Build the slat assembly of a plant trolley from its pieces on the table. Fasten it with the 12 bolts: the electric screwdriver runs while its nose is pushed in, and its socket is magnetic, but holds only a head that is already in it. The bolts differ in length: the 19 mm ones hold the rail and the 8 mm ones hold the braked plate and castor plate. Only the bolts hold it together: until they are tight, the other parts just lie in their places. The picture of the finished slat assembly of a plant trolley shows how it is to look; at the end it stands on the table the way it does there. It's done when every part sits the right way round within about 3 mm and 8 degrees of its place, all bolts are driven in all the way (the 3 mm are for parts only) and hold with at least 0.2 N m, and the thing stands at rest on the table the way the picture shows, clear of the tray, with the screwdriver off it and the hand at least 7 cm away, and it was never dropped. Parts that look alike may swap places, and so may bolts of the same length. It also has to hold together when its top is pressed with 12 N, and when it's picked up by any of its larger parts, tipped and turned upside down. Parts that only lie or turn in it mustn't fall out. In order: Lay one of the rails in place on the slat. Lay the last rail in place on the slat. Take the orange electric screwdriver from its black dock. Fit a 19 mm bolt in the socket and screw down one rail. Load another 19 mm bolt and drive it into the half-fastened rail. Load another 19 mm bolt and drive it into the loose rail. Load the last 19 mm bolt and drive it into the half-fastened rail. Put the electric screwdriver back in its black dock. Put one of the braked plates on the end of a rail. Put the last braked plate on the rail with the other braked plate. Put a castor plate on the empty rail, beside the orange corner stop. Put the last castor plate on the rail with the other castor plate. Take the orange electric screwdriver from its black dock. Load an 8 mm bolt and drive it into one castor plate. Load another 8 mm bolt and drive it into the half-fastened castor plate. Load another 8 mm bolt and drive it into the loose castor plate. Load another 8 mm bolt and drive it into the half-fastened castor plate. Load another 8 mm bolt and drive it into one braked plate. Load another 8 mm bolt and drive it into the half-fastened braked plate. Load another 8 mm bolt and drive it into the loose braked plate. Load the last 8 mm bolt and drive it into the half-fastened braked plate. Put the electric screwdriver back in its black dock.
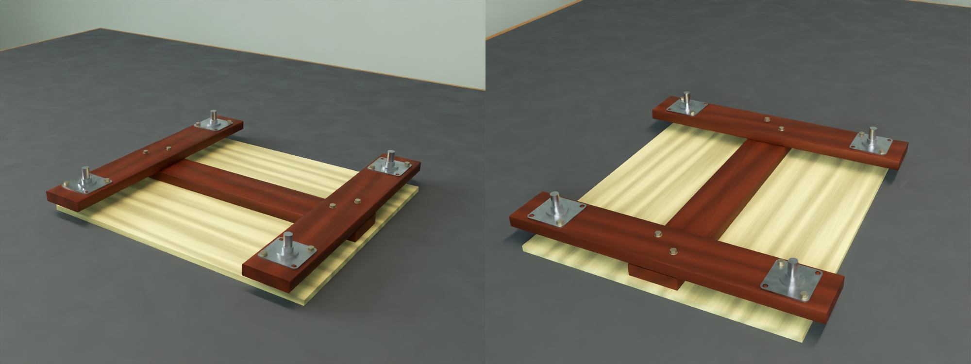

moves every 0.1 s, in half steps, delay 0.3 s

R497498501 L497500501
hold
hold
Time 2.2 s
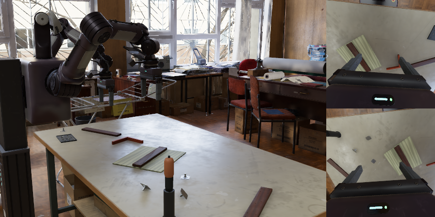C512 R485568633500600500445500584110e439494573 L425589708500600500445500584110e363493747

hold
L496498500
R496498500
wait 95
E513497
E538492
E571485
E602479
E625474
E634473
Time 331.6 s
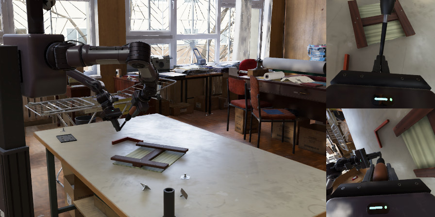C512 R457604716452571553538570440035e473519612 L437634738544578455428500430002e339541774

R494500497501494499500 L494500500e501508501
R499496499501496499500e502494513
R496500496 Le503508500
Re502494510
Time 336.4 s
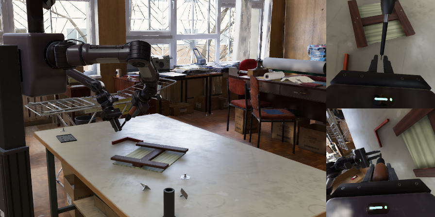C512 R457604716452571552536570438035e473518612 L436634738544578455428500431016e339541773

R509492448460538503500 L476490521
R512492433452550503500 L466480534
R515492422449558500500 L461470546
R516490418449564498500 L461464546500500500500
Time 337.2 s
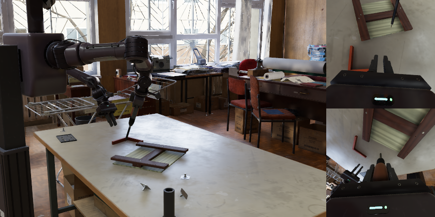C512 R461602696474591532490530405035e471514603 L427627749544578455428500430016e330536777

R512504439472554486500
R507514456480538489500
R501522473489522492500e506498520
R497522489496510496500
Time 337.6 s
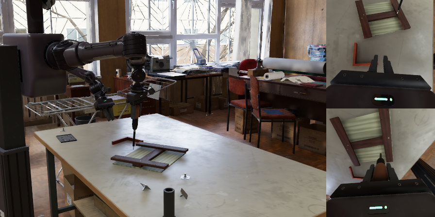C512 R465601678494599509444504417035e470511601 L424622754544578455428500430016e325533778

R497516497
R499508499
R499500499500500500500
hold
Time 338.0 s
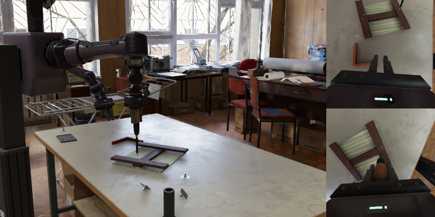C512 R466606672501600500429500430035e471511604 L424622754544578455428500430016e326532778

hold
hold
hold
hold
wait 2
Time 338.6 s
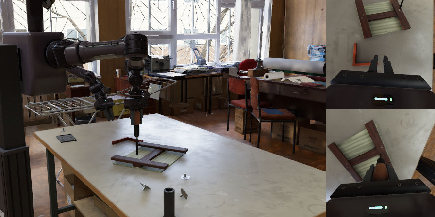C512 R466607672501600500429500430035e471511604 L424622754544578455428500430016e326532778

hold
hold
hold
hold
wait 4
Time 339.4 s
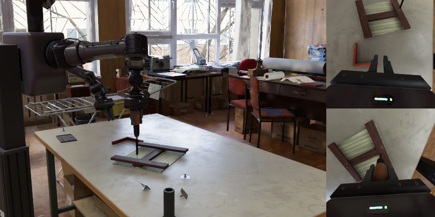C512 R466607672501600500429500430035e471511604 L424622754544578455428500430016e326532778

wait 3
R500498494
R501500493
R500502494
R499504496
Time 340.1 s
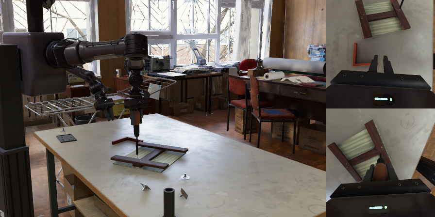C512 R466607672501600500429500430035e471511604 L424622754544578455428500430016e326532778

hold
R499498499
hold
R499498499
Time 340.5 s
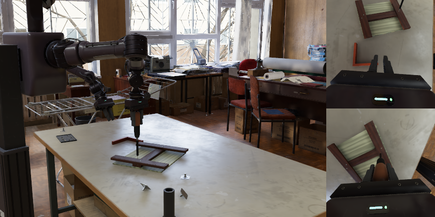C512 R467608671501600500429500430035e471512603 L424622754544578455428500430016e326532778

R499498501
hold
R497498503
R496498501
R494496497
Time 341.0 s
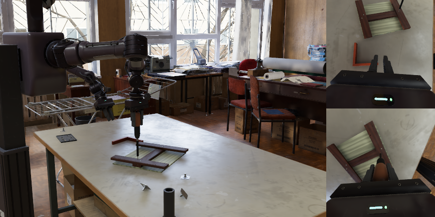C512 R467609671501600500429500430035e471512603 L424622754544578455428500430016e326532778

R496496496
R500498494
R501498499
hold
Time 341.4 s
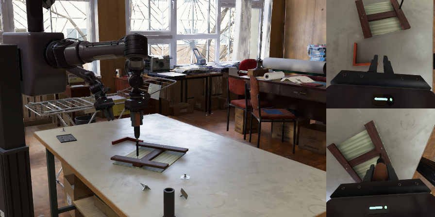C512 R467609671501600499429500430035e471512603 L424622754544578455428500430016e326532778

R497498503
hold
R496498501
R494496497
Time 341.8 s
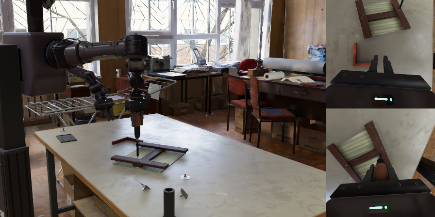C512 R467609671501600500429500430035e471512603 L424622754544578455428500430016e326532778

R496496496
R499496496
R501498499
R501498501
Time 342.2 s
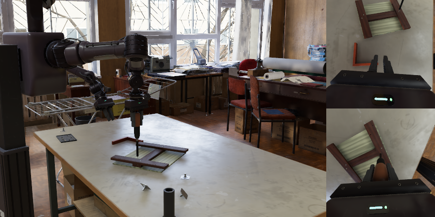C512 R467609671501600499429500430035e471512603 L424622754544578455428500430016e326532778

R500498503
R497496503
R493496501
R493496496501500499500
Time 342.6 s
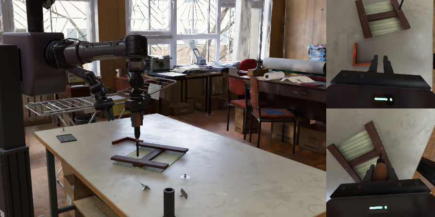C512 R467609671501600500429500430035e471512603 L424622754544578455428500430016e326532778

hold
R500498497
R500500500
hold
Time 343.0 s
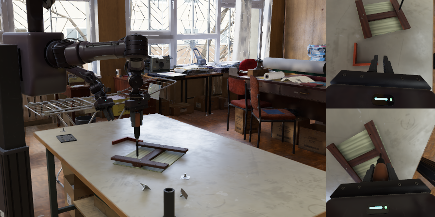C512 R467609671501600499429500430035e471512603 L424622754544578455428500430016e326532778

hold
hold
hold
hold
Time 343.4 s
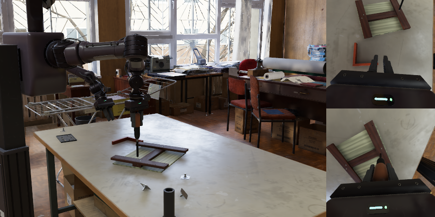C512 R467609671501600500429500430035e471513603 L424622754544578455428500430016e326532778

hold
hold
hold
hold
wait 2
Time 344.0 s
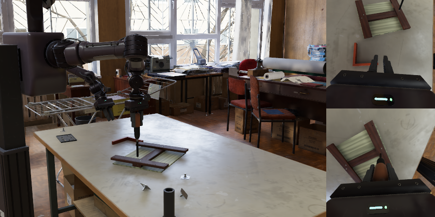C512 R467609671501600500429500430035e471513603 L424622754544578455428500430016e326532778

hold
hold
hold
hold
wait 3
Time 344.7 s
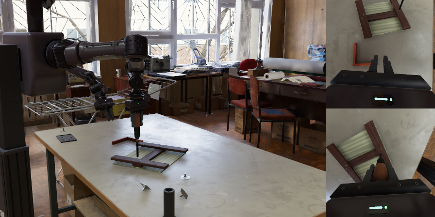C512 R467609671501600500429500430035e471513603 L424622754544578455428500430016e326532778

hold
R499498499
R499502499
R499506499
R499510499
R499510499
R499510499
R499510499
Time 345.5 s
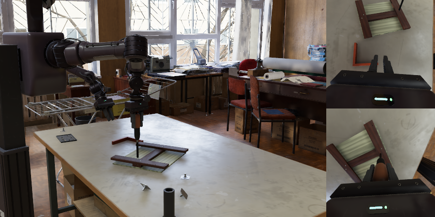C512 R467611671501600500429500430035e471513603 L424622754544578455428500430016e326532778

R499512499
R499510499
hold
hold
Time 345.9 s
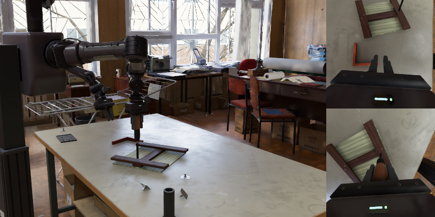C512 R467613671501600500429500430035e471514604 L424622754544578455428500430016e326532778

hold
R497508497
hold
hold
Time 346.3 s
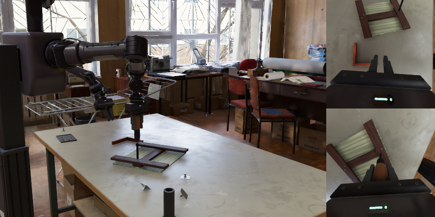C512 R467613671501600499429500430035e472514604 L424622754544578455428500430016e326532778

hold
R499510499
hold
hold
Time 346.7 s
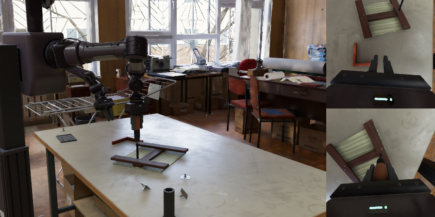C512 R467613671501600499429500430035e472514604 L424622754544578455428500430016e326532778

hold
R499510496
hold
hold
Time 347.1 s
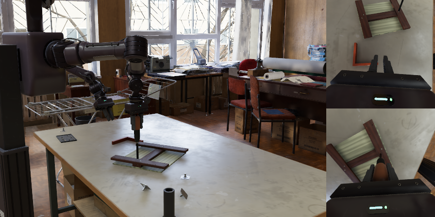C512 R467613671501600499429500430035e472514605 L424622754544578455428500430016e326532778

hold
hold
hold
R497510497
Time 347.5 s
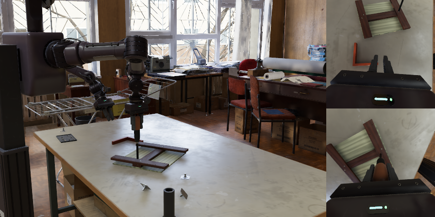C512 R467613671501600500429500430035e472514604 L424622754544578455428500430016e326532778

hold
hold
hold
hold
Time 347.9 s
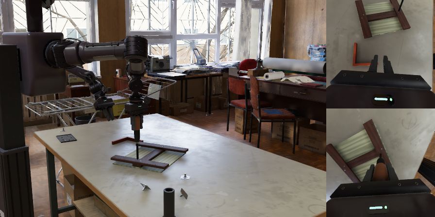C512 R467613671501600499429500430035e472514604 L424622754544578455428500430016e326532778

hold
R499508499
hold
R499508499
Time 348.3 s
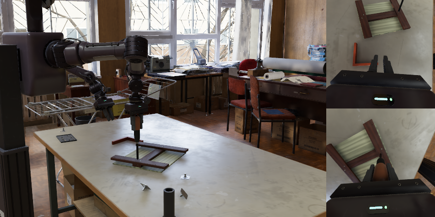C512 R467613671501600499429500430035e472514604 L424622754544578455428500430016e326532778

hold
hold
hold
R500508497
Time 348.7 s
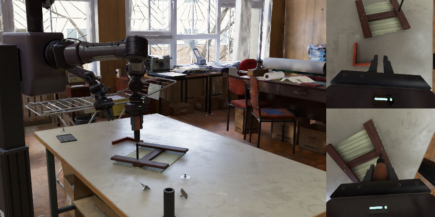C512 R467614671501600499429500430035e472514605 L424622754544578455428500430016e326532778

hold
R497510497
hold
hold
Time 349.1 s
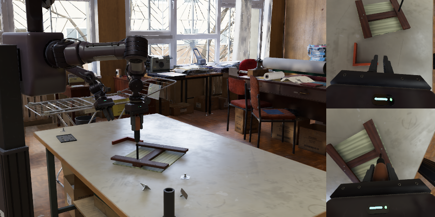C512 R467614671501600499429500430035e472514605 L424622754544578455428500430016e326532778

hold
hold
hold
hold
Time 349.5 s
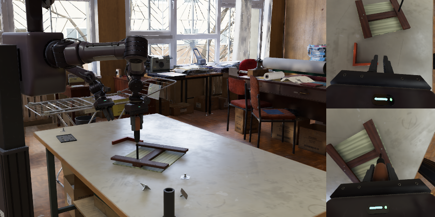C512 R467614671501600499429500430035e472514605 L424622754544578455428500430016e326532778

hold
hold
hold
R499508496
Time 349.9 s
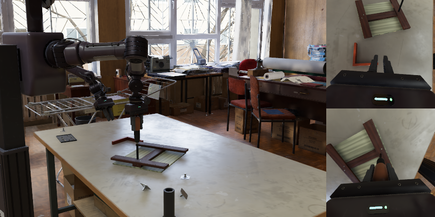C512 R467614671501600499429500430035e472514605 L424622754544578455428500430016e326532778

hold
hold
hold
R499508499
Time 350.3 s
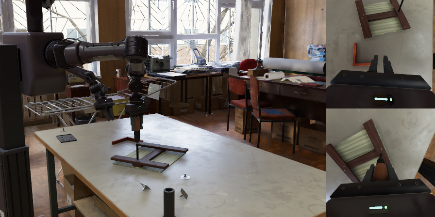C512 R467614671501600499429500430035e472514605 L424622754544578455428500430016e326532778

hold
hold
hold
hold
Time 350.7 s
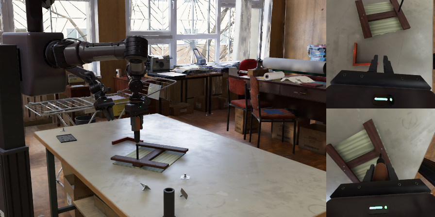C512 R467614671501600499429500430035e472514605 L424622754544578455428500430016e326532778

hold
hold
hold
hold
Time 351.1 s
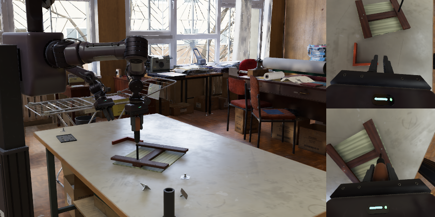C512 R467614671501600499429500430035e472514605 L424622754544578455428500430016e326532778

hold
hold
hold
hold
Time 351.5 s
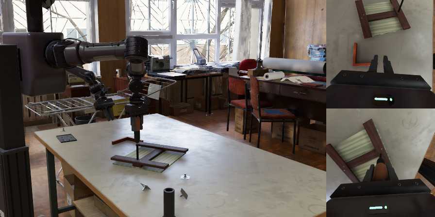C512 R467614671501600499429500430035e472514605 L424622754544578455428500430016e326532778

R499506499
hold
hold
hold
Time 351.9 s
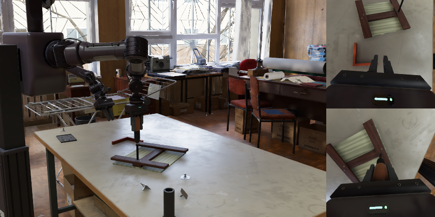C512 R467614671501600499429500430035e472514605 L424622754544578455428500430016e326532778

hold
hold
R500504497
R500502497501498499500
R499498499501496499500
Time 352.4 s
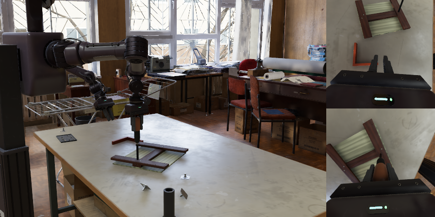C512 R467614671501600499429500430035e472514605 L424622754544578455428500430016e326532778

R499494499501496499500
R499490499
R499488499501498499500
R499484499
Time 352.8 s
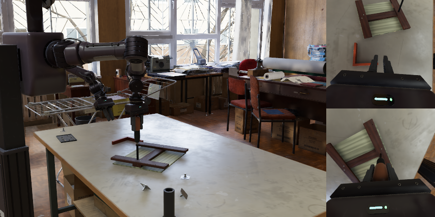C512 R467614671501600499430500429035e472514604 L424622754544578455428500430016e326532778

R496484499e500488506
R496490499
R497494500
hold
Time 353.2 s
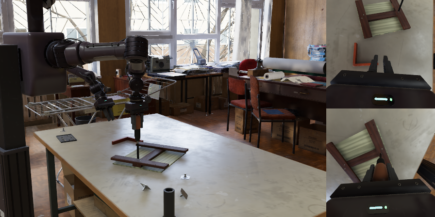C512 R467612671501600500431501427035e471514603 L424622754544578455428500430016e326532778

hold
hold
hold
hold
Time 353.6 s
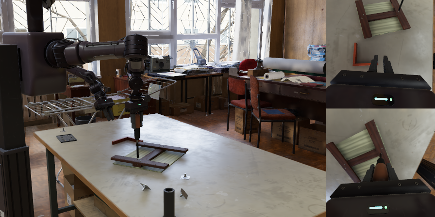C512 R467611671501600500431501427035e471512603 L424622754544578455428500430016e326532778

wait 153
L497500500500500500528
R497490500 L489502506501498501500
R497480500 L479504513501496504500
R497470500 L463508529500492508500
R499466499 L449514540502490513500
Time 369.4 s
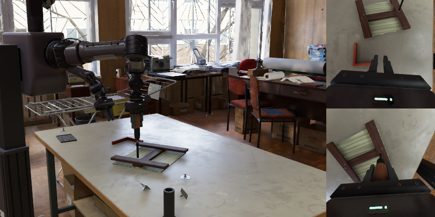C512 R467611671501600500431501427035e471512603 L424622754544578455428500430016e326532778

R499470499 L437520553504486516500
R497476497 L430522557504484518500
L424524560504484518500
R499494499 L423522561504482518500
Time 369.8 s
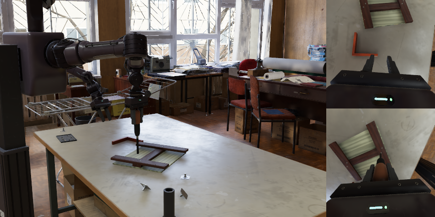C512 R467605671501600500431501427035e471511602 L415625762540582459433496426043e322531778

L424522560504482518500
L426522559504482518500
L424522560506482517500
L421522563506482517500
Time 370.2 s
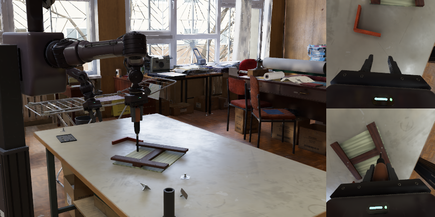C512 R467603671501600500431501427035e470510601 L399630775533588467445490417044e314529778

L423522562506482517500
L424522560507482515500
L427522560507482515500
L424522560507480515500
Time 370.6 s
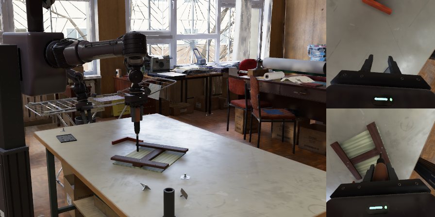C512 R467603671501600500431501427035e470510601 L382636790525593475459486410044e308529777

L426522559509480514500
L426522559509480514500
L426520559509480514500
L424520560511480514500
